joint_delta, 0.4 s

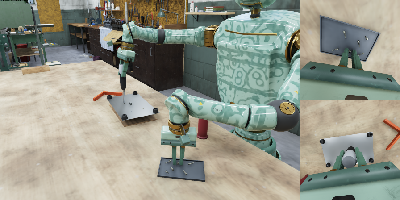R joints 96 62 -74 98 114 -107 69, 568 -365 961, 27 0 -96, 0 -100 0, 31. L joints 68 19 -57 74 95 -121 -43, 583 144 776, 0 0 -100, 80 -60 0, 12. Torso joints 240. Base. Camera 958 655 1251, -44 -82 -37, -88 48 -2

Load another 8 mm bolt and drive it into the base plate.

R498499499499500501499469 L501500510510511478515500 T499 B500500500
